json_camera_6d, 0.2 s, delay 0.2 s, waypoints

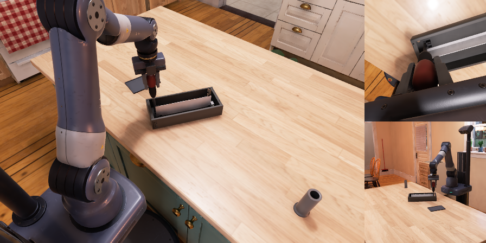R -117 -140 931, 1 68 73, 96 -21 18, 34. Base. Camera 748, 0 -68 -74
{"arm": {"position": [-0.117, -0.140, 0.931], "rotation": [-0.279, -0.702, 0.655, 0.960, -0.214, 0.180], "gripper": 0.034}, "base": [0.000, 0.000, 0.000]}

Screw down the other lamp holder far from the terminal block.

{"arm": {"position": [-0.116, -0.161, 0.909], "rotation": [-0.263, -0.707, 0.657, 0.965, -0.199, 0.172], "gripper": 0.000}, "base": [0.000, 0.000, 0.000]}
